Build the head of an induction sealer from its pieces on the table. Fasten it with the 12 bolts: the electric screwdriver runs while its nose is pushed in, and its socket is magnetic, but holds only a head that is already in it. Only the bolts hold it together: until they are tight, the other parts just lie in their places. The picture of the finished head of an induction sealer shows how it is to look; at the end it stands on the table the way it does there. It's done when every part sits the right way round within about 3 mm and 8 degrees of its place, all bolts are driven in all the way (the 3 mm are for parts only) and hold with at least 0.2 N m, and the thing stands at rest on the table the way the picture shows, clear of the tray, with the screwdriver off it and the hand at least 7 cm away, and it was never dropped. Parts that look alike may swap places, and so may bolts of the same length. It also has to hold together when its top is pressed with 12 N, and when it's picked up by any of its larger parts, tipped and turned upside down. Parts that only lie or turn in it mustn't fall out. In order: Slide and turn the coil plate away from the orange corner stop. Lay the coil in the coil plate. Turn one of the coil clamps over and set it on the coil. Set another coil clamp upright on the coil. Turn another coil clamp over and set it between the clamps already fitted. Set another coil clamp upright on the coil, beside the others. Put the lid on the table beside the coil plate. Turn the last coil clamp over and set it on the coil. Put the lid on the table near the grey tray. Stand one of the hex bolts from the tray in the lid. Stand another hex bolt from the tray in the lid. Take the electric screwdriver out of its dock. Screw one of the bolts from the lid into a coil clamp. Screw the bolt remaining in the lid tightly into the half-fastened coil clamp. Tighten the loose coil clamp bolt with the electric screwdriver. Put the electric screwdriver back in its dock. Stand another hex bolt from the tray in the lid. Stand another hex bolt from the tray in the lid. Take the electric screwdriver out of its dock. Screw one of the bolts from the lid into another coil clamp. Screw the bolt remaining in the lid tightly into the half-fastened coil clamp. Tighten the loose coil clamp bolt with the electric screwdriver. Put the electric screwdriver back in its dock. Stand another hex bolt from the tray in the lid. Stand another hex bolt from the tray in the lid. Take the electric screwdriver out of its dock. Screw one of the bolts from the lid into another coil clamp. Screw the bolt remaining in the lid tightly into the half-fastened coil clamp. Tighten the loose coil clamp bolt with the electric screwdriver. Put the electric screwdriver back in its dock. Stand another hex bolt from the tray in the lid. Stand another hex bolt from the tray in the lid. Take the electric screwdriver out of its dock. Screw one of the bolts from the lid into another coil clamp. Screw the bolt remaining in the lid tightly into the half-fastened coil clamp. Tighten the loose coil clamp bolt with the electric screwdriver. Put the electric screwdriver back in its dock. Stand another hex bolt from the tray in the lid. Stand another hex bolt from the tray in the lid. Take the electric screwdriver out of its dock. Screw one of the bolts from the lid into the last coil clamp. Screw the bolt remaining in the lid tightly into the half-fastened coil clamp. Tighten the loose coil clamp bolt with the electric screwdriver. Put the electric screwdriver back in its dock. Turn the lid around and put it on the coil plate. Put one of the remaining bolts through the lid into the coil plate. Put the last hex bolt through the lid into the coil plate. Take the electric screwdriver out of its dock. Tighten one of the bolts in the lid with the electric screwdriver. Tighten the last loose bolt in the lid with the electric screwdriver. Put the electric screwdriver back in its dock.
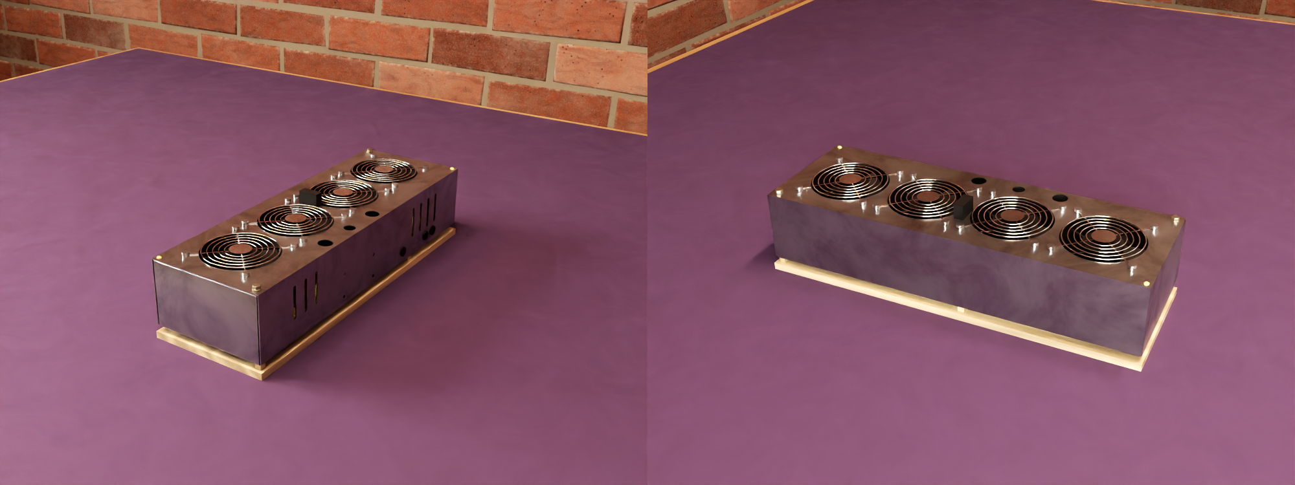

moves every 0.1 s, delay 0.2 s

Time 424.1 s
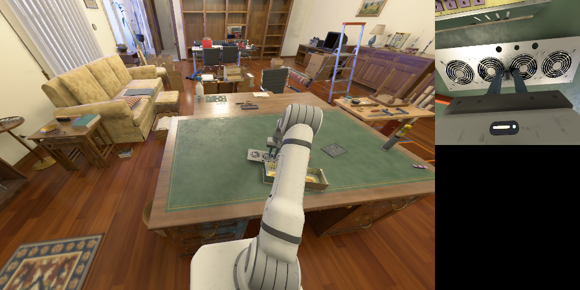C542 R594671416499600504402498520026e564562344

R496476489
R494469482
R491465476
R487464470
R485464466
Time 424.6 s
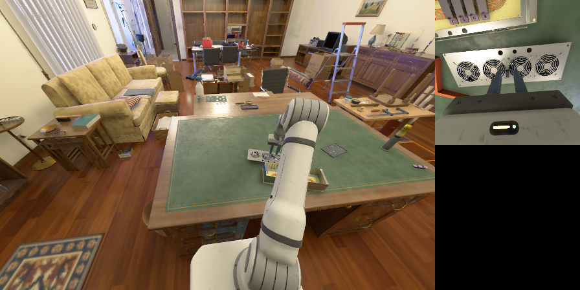C542 R593661411499600504402498520026e562554338

R487463463
R488463463
R487464464
R486463465
R486463465
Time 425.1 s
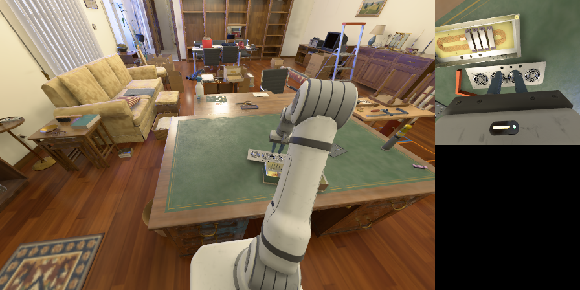C542 R585640391499600505402498520026e553533315

R486465466
R488469470
R491475477
R494483484
R496490491
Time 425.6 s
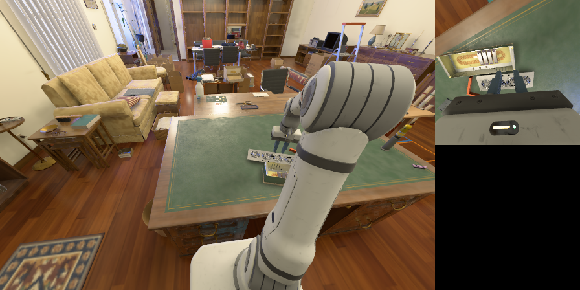C542 R578621374499600505402498519026e545523294

hold
R500499500
hold
hold
hold
